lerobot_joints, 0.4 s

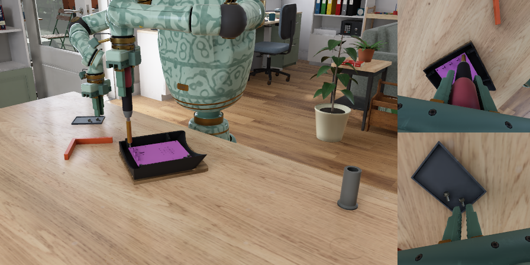R joints 76 51 -95 118 -141 92 121, 398 -211 799, 0 1 -100, -98 -21 0, 10. L joints 100 31 -88 90 -126 112 -47, 535 142 978, 1 -1 -100, -94 -34 0, 34. Torso joints 291. Base. Camera 1223 1035 1284, -69 -62 -37, -66 75 0
{"right_j1.pos": 76.2, "right_j2.pos": 50.6, "right_j3.pos": -94.7, "right_j4.pos": 117.7, "right_j5.pos": -141.3, "right_j6.pos": 92.2, "right_j7.pos": 120.9, "right_grip.pos": 9, "left_j1.pos": 99.7, "left_j2.pos": 30.8, "left_j3.pos": -87.6, "left_j4.pos": 89.9, "left_j5.pos": -126.3, "left_j6.pos": 112.3, "left_j7.pos": -47.4, "left_grip.pos": 31, "t1.pos": 290.8, "forward.pos": 0.0, "left.pos": 0.0, "turn_left.pos": 0.0}

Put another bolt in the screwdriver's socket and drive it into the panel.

{"right_j1.pos": 74.5, "right_j2.pos": 49.8, "right_j3.pos": -95.0, "right_j4.pos": 116.1, "right_j5.pos": -142.3, "right_j6.pos": 90.6, "right_j7.pos": 121.3, "right_grip.pos": 9, "left_j1.pos": 99.1, "left_j2.pos": 31.0, "left_j3.pos": -87.6, "left_j4.pos": 90.6, "left_j5.pos": -126.6, "left_j6.pos": 111.8, "left_j7.pos": -46.7, "left_grip.pos": 22, "t1.pos": 290.8, "forward.pos": 0.0, "left.pos": 0.0, "turn_left.pos": 0.0}
